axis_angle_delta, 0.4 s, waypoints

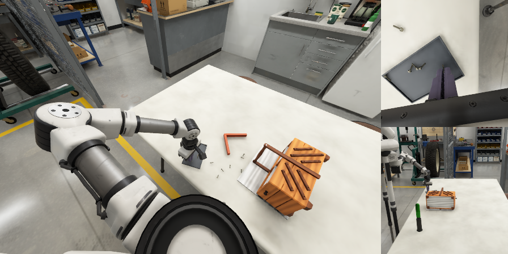R 601 43 29, 0 0 -100, -84 54 0, 3. Base. Head 5 49. Camera 247 7 677, 65 6 -76, 9 -100 0

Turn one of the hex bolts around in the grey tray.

position: 0.0 -0.1 -1.0; gripper: 1.2
base: 0.0 0.0 0.0
